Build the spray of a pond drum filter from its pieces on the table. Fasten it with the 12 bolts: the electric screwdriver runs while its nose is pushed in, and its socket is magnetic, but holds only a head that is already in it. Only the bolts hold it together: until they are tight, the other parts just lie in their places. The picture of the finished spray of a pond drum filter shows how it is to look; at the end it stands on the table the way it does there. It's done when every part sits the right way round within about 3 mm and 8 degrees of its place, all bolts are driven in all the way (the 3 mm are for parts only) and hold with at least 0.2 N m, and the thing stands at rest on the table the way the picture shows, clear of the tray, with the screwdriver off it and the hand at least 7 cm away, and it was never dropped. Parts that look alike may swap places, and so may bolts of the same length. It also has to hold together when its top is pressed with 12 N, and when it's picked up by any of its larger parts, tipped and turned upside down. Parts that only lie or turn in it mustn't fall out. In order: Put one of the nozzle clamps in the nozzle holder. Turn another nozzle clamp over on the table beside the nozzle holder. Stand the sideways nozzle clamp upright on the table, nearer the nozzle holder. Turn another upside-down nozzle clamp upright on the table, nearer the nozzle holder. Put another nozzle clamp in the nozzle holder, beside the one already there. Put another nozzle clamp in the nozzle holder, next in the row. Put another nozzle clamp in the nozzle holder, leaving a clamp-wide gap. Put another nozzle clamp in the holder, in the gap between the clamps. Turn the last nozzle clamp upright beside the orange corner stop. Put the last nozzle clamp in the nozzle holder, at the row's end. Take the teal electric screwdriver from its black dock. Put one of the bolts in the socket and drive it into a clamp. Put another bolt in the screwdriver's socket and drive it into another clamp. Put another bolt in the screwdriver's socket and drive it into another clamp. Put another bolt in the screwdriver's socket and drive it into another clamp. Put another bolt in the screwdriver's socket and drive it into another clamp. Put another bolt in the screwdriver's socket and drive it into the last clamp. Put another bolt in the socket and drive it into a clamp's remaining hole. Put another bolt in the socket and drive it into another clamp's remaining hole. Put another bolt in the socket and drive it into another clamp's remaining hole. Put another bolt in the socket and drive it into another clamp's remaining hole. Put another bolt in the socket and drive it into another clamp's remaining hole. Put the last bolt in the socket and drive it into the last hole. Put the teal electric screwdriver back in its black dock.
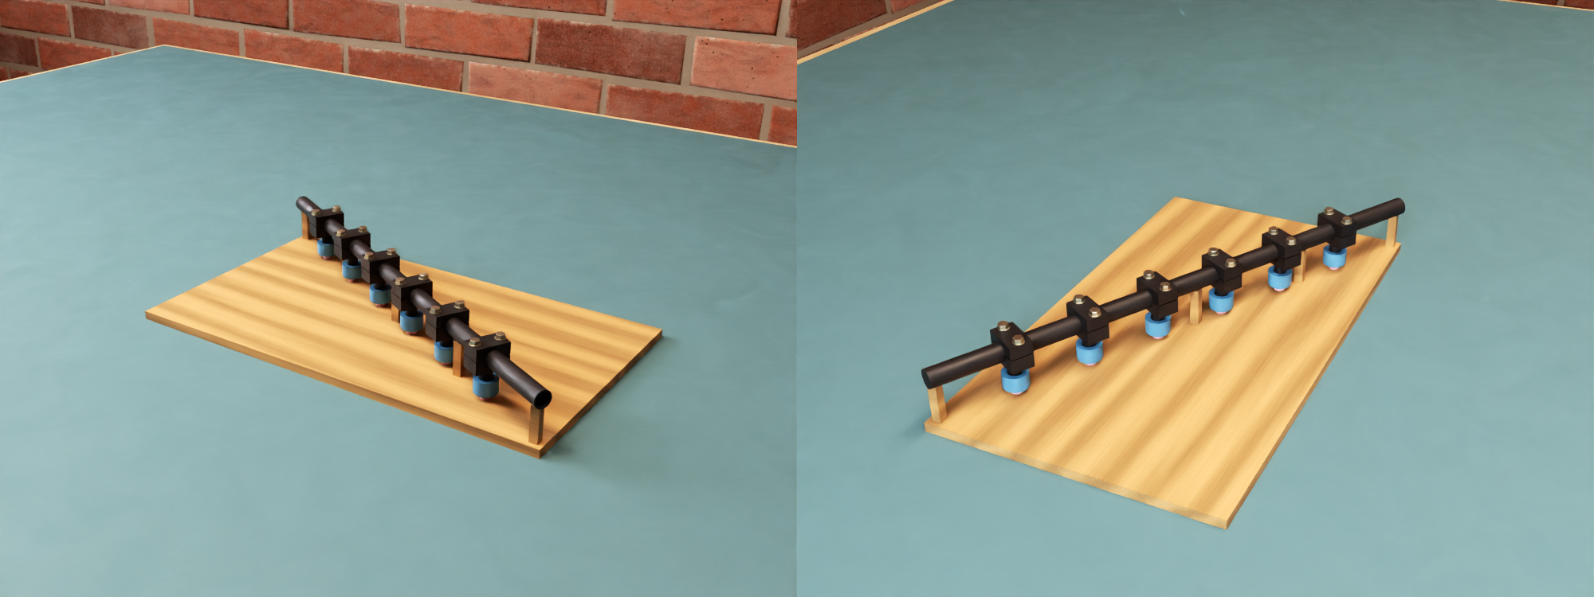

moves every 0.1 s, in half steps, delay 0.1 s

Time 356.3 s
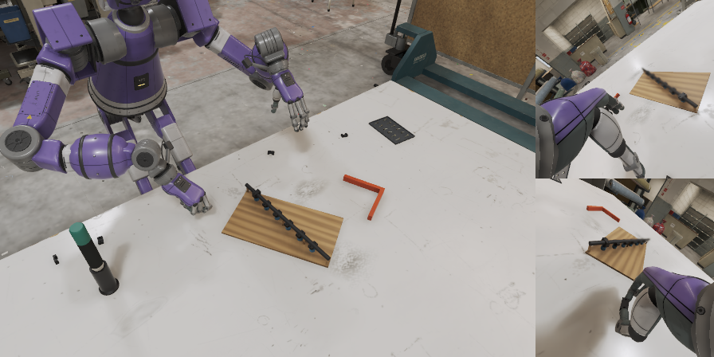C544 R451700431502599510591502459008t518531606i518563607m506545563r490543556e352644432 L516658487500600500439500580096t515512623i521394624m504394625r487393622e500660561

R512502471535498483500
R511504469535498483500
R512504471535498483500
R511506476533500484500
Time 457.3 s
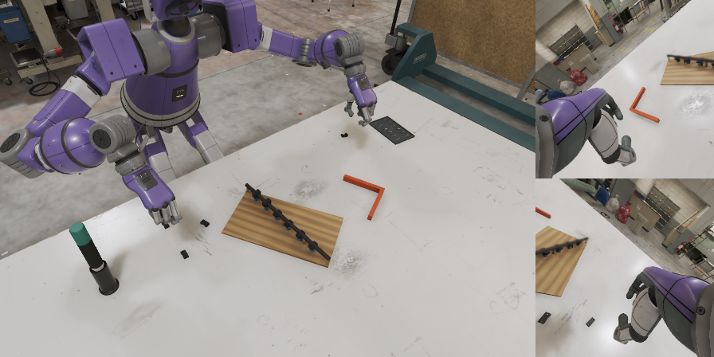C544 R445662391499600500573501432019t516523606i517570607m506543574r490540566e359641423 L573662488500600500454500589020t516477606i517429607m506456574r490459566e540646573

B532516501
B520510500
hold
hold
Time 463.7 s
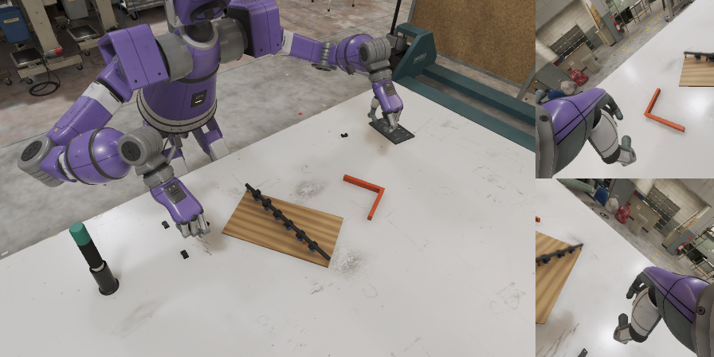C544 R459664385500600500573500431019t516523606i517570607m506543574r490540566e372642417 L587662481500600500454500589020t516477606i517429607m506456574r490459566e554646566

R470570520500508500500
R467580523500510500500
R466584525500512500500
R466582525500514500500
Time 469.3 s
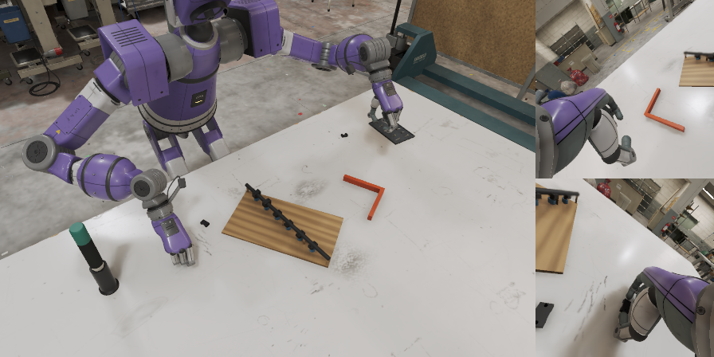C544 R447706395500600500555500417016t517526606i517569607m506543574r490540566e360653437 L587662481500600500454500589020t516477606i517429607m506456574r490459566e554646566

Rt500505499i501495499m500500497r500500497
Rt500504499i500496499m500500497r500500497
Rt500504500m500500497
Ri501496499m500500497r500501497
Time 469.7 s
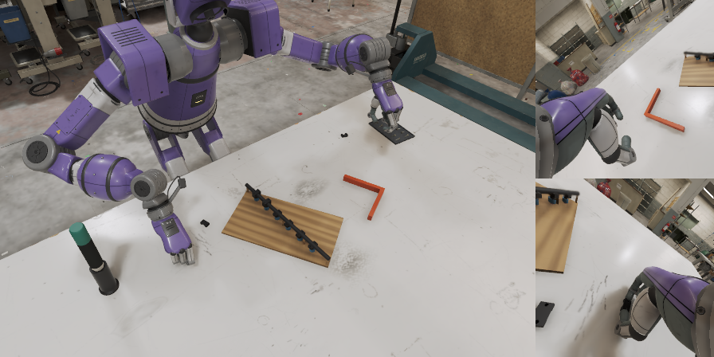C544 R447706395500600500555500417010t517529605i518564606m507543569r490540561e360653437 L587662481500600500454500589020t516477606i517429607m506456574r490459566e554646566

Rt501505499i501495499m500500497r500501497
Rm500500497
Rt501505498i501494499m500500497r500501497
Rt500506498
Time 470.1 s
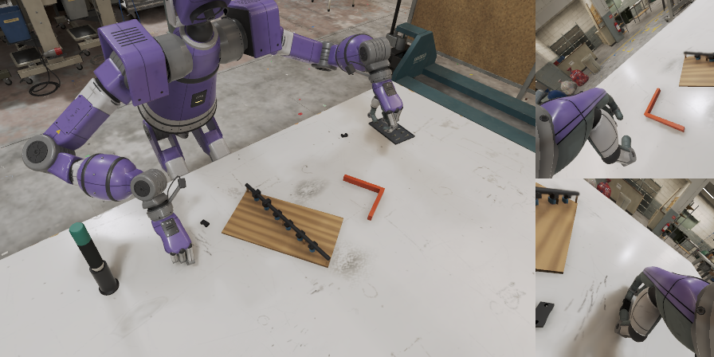C544 R447706395500600500555500417009t518530606i518564607m507543565r490541558e360653437 L587662481500600500454500589020t516477606i517429607m506456574r490459566e554646566

Rm500501498r500501498
Rr500501499
Rm500501499
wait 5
R500500500
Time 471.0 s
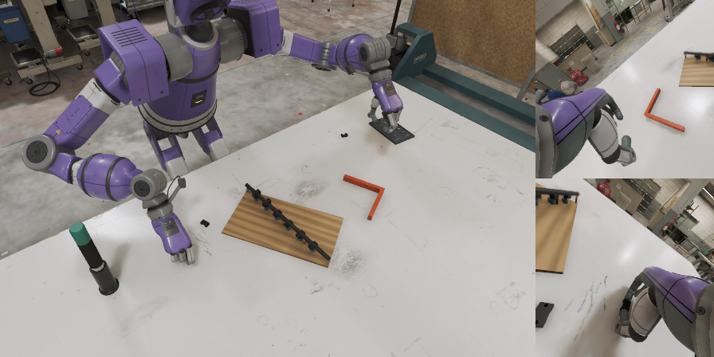C544 R447706395500600500555500417010t517530606i518564607m507545563r490543555e360653437 L587662481500600500454500589020t516477606i517429607m506456574r490459566e554646566

R500496500
R502488499
R507480502500496500500
R512476507500490500500
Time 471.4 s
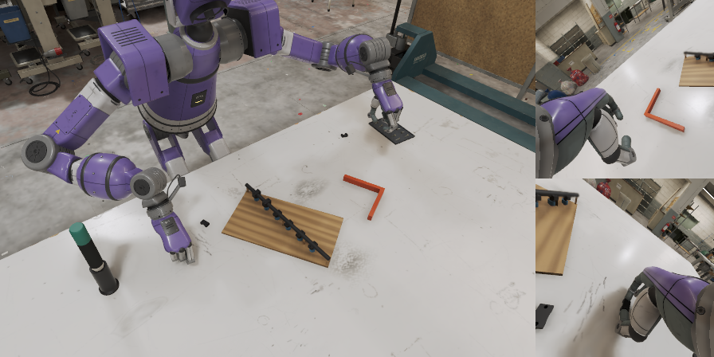C544 R447704395500600500556500417009t517530606i518564608m507545563r490543555e360653436 L587662481500600500454500589020t516477606i517429607m506456574r490459566e554646566

R525478513500480500500i501494497
R535482519500472500500
R544488520500468500500
R548492521500464500500t501506498
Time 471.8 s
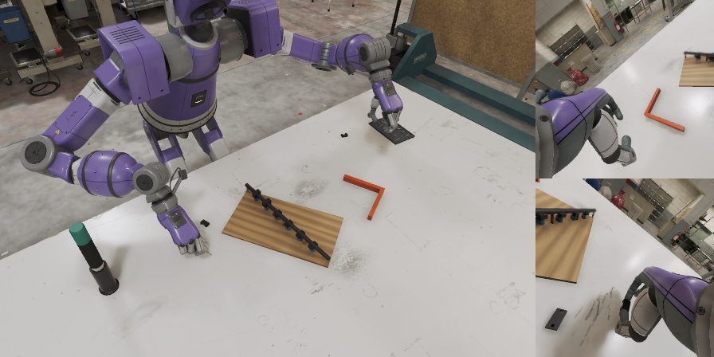C544 R453700398499600500568500427009t517530606i518564608m507545563r490543555e362652433 L587662481500600500454500589020t516477606i517429607m506456574r490459566e554646566

R551494524500462500500
R549494525500462500500
R549494525502462499500
R549494523502464499500
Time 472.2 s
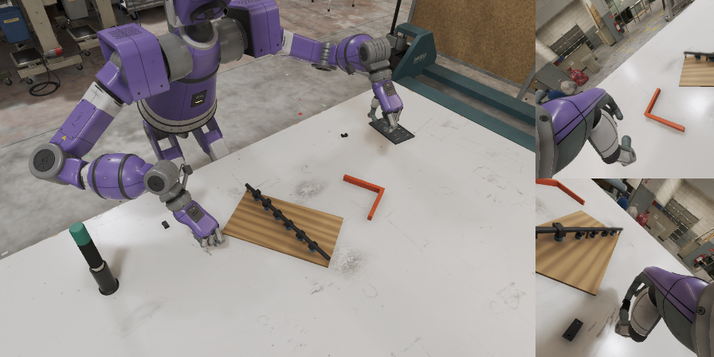C544 R463699403499600500586501448009t518530606i518564608m507545563r490543555e368654429 L587662481500600500454500589020t516477606i517429607m506456574r490459566e554646566

R547494523499464498500
R547492525499462498500
R547492525500462500500
R549494525502462499500i500494497
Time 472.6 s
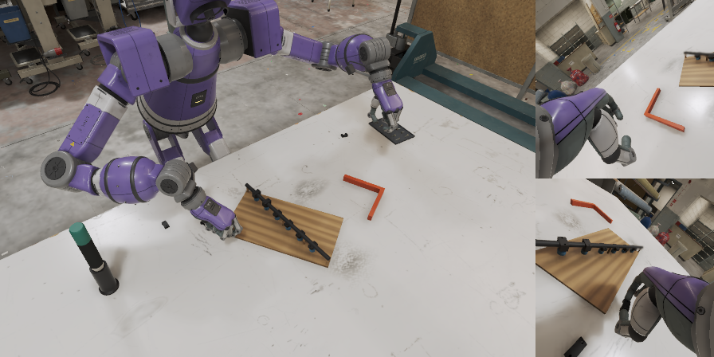C544 R473698408499600500596501473009t518530606i518564608m507545563r490543555e375657425 L587662481500600500454500589020t516477606i517429607m506456574r490459566e554646566

R549496523502462499500
R551494524500462500500
R551492524500464500500
R549492525500464500500
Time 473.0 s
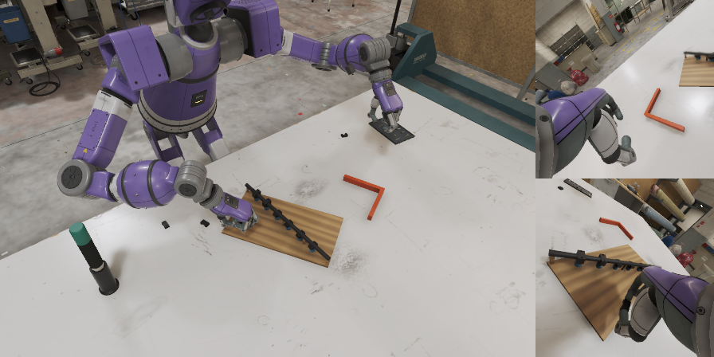C544 R484696413499600500600501501010t518530606i518564607m507545563r490543555e386660421 L587662481500600500454500589020t516477606i517429607m506456574r490459566e554646566

R549494523500462500500
R551494524500462500500
R549494523502464499500
R549494523501464498500
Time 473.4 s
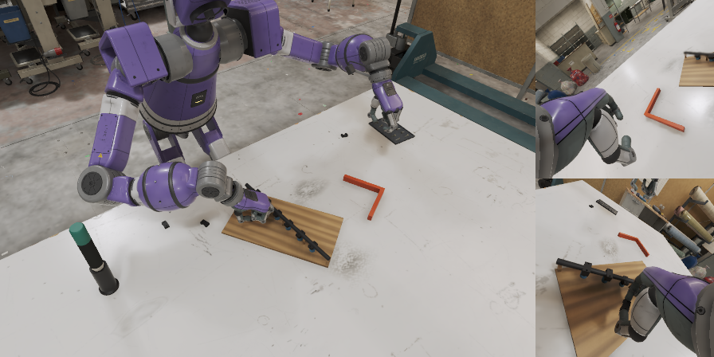C544 R495695418499600500596501528010t518530606i518564607m507545563r490543555e399662417 L587662481500600500454500589020t516477606i517429607m506456574r490459566e554646566

R549494523499462498500
R547494523500464500500
R544494522500466500500
R539496519500472500500
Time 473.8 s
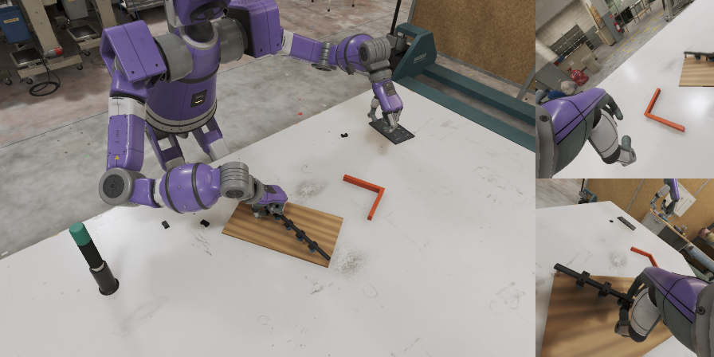C544 R505694423499600500585501553010t518530606i518564607m507545563r490543555e413661415 L587662481500600500454500589020t516477606i517429607m506456574r490459566e554646566

R529496512500480500500
R515498508500488500500
R507500504500494500500
R502500501
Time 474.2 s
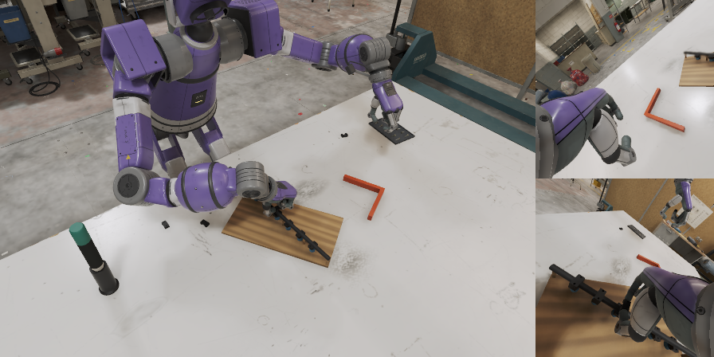C544 R510693425499600500577501564010t518530606i518564607m507545563r490543555e422660415 L587662481500600500454500589020t516477606i517429607m506456574r490459566e554646566

hold
hold
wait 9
R500504500
R500508500500498500500
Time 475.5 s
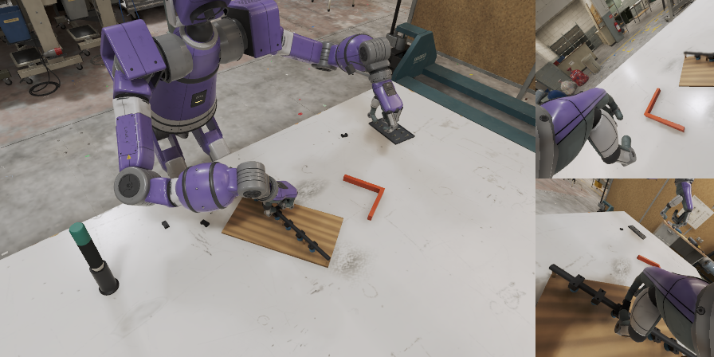C544 R510693425499600500577501564010t518530606i518564607m507545563r490543555e423660415 L587662481500600500454500589020t516477606i517429607m506456574r490459566e554646566

R500512500
R500514500500498500500
R498514501
R500510500
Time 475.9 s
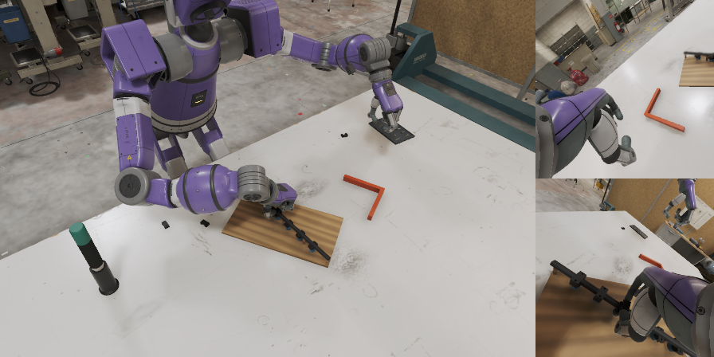C544 R510696425499600500576501565010t518530606i518564607m507545563r490543555e423661416 L587662481500600500454500589020t516477606i517429607m506456574r490459566e554646566

hold
hold
hold
hold
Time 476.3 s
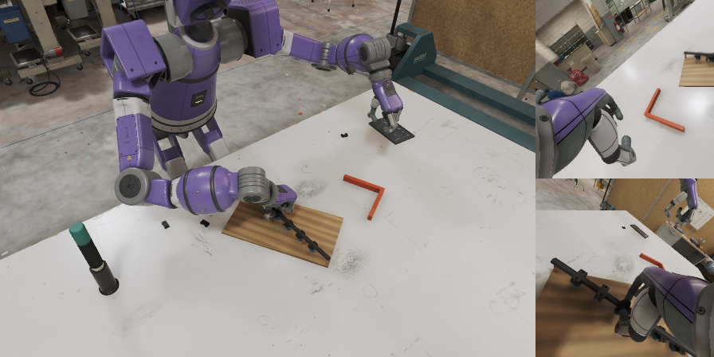C544 R510697425499600500576501565010t518530606i518564607m507545563r490543555e422661416 L587662481500600500454500589020t516477606i517429607m506456574r490459566e554646566

Rt500506497
hold
hold
R500502500
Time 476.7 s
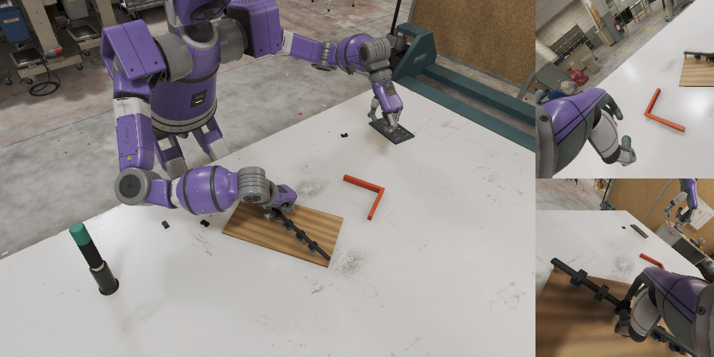C544 R510697425499600500576501565010t518530606i518564607m507545563r490543555e422661416 L587662481500600500454500589020t516477606i517429607m506456574r490459566e554646566

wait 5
Ri501494497
hold
Rt500504498i501496498
Rt500501500i500499500
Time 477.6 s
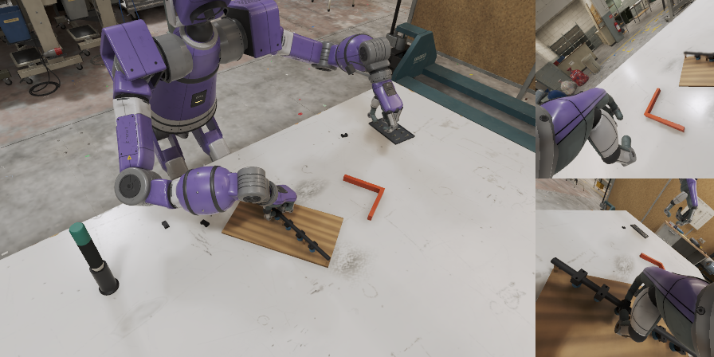C544 R510697425499600500576501565010t518530606i518564607m507545563r490543555e422661416 L587662481500600500454500589020t516477606i517429607m506456574r490459566e554646566

Rt500499500i500501500
Rt500498500i500502500
Rt500497500i500502500
Rt500497500i500503500
Rt499494500i499505500m500499503r500499503
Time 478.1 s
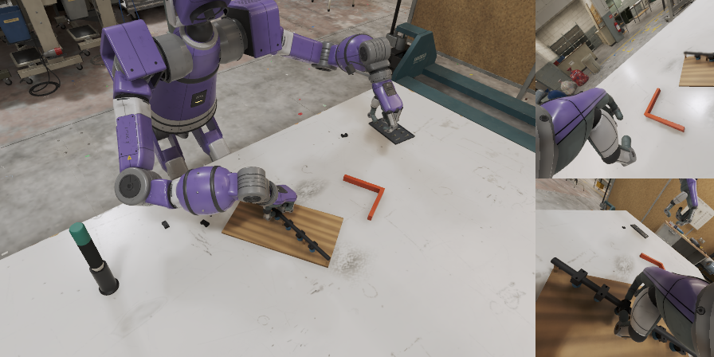C544 R510697425499600500576501565013t518528606i518566607m507545563r490543555e422661416 L587662481500600500454500589020t516477606i517429607m506456574r490459566e554646566

Rm500499506r500498506
Ri499503500m500500506r500497507
Rm500500506r500499506
Rm500500505r500500504
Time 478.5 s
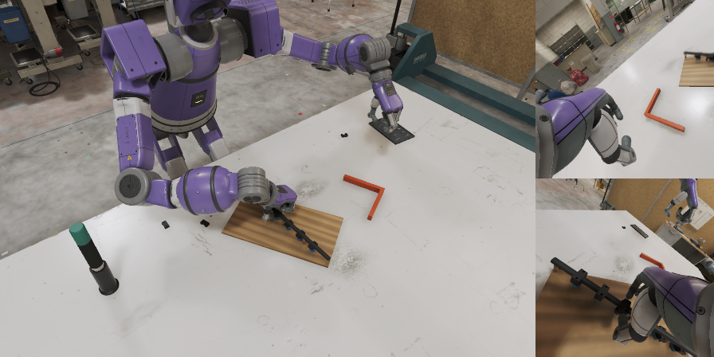C544 R510697425499600500576501565020t517522606i517571608m507544568r490541561e422662416 L587662481500600500454500589020t516477606i517429607m506456574r490459566e554646566

Rm500500504r500500503
hold
hold
Rm500500501
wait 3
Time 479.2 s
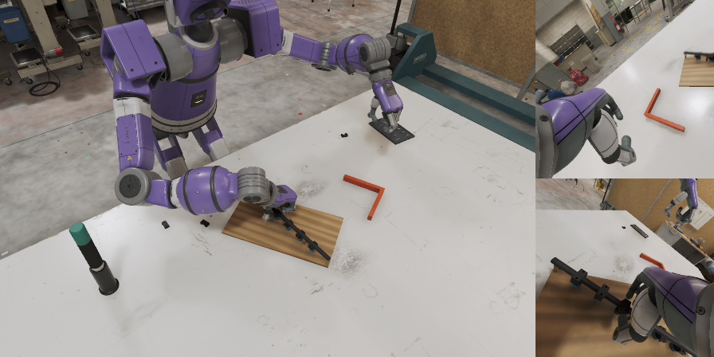C544 R510697425499600500576501565021t517522606i517571608m507544574r490540566e422662416 L587662481500600500454500589020t516477606i517429607m506456574r490459566e554646566

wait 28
R500496500t500502500i500498500
R500490500t500504499i500496499m500500498r500500498
R498478501500498500500t500506499i501494498m500500497r500500497
R499468502500496500500t500499500i500501500m500500501r500500501
R494460506500490500500t500498501m500500502
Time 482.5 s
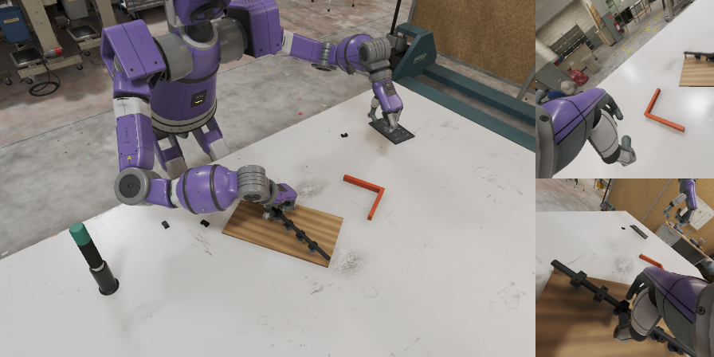C544 R510695425499600500576501565015t517526605i517567607m507544573r490540564e423661415 L587662481500600500454500589020t516477606i517429607m506456574r490459566e554646566

R486458510500484500500t500497501
R479458515500474500500
R474464518500466500500
R473466521500462500500
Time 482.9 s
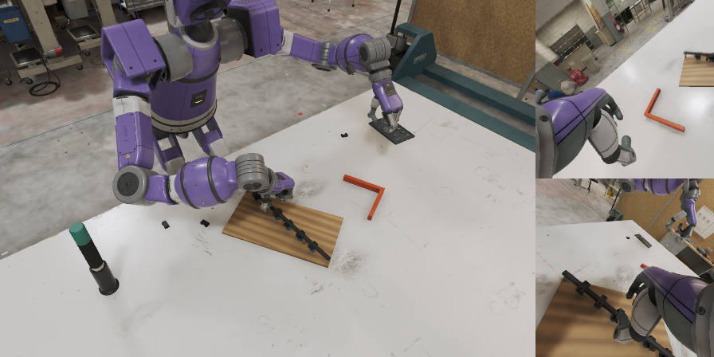C544 R507686428499600500568501574019t517523606i517570607m507544574r490540566e423658413 L587662481500600500454500589020t516477606i517429607m506456574r490459566e554646566

R471466521501462502500
R471466521501462502500
R471468521500462500500
R472468523500460500500
